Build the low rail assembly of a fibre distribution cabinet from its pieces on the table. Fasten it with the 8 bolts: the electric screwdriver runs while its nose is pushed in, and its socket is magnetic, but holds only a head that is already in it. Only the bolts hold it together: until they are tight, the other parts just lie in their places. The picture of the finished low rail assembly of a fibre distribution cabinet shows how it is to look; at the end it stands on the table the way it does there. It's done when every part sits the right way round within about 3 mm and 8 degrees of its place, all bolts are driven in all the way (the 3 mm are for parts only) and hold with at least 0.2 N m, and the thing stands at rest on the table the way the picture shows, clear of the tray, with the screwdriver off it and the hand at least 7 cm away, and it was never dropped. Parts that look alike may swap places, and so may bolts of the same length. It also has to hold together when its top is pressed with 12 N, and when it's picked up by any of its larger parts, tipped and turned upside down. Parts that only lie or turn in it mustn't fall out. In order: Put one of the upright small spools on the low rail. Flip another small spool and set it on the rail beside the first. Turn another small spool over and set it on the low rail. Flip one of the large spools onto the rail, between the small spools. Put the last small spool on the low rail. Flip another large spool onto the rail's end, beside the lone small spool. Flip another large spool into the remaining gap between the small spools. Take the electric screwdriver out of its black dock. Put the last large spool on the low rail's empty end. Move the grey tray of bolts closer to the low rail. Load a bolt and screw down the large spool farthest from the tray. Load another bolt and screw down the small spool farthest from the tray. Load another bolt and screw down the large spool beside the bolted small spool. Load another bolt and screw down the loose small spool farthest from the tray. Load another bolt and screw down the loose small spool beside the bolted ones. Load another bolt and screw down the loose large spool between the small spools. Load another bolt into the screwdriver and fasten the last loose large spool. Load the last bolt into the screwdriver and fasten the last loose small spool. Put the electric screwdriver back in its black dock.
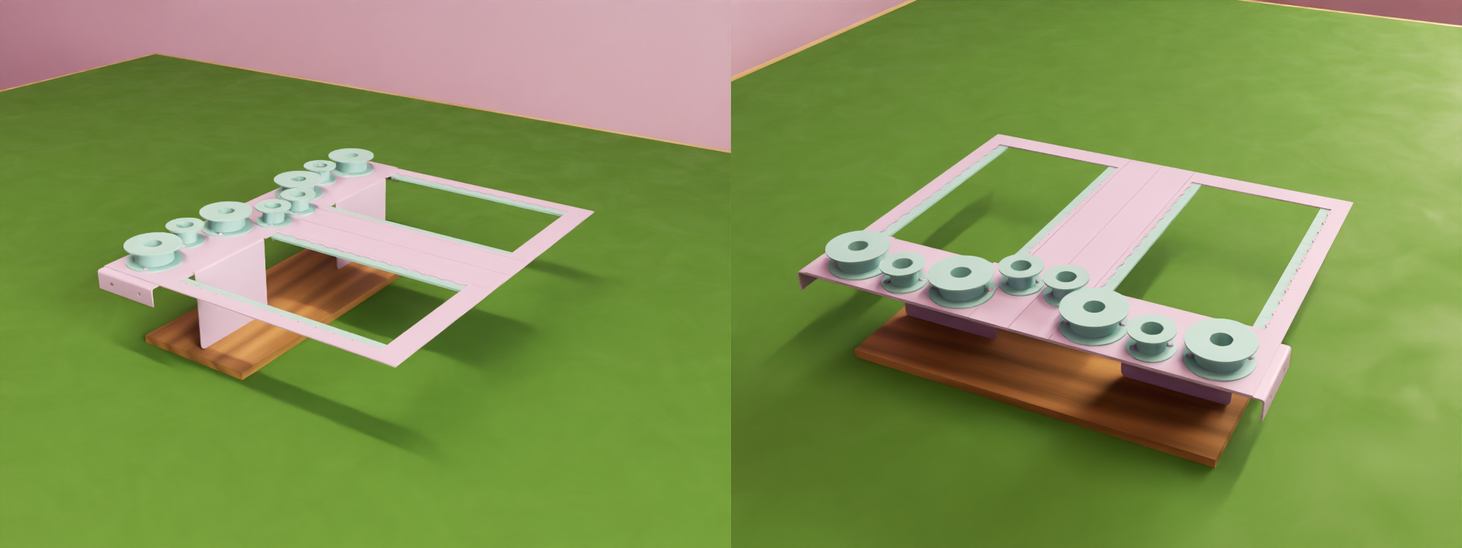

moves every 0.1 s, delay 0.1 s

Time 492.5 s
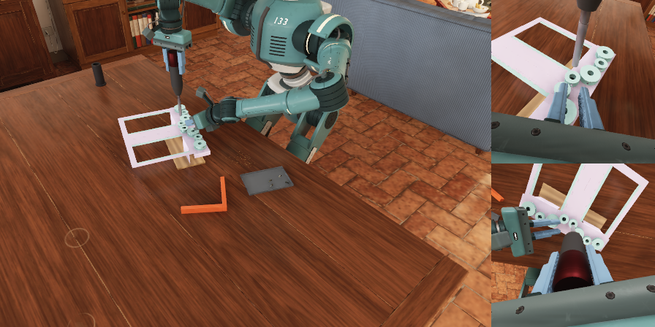C540 R446631518500600500410501544038e430584591 L457673510436555553568509572017e554613456

L545497467469521499500
L547503466469524498500e530476501
L547510466470526497500e530489501
L547515466471528496500
L547518465473528495500e529509500
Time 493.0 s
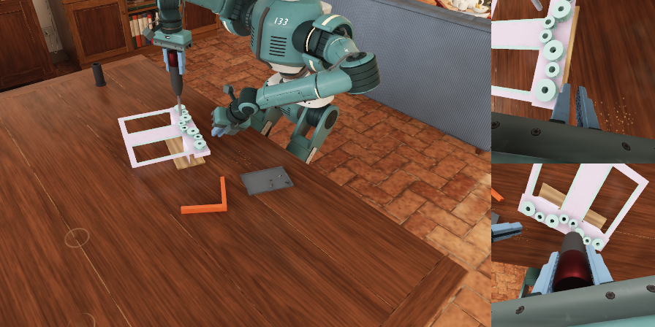C540 R446631518500600500410501544038e430584591 L481674493456581538589537526010e570599455

L547519465475530494500
L548520464476531492500e523512501
L546518465478532490500
L545517466480532489500e516509502
L544517466482532487500
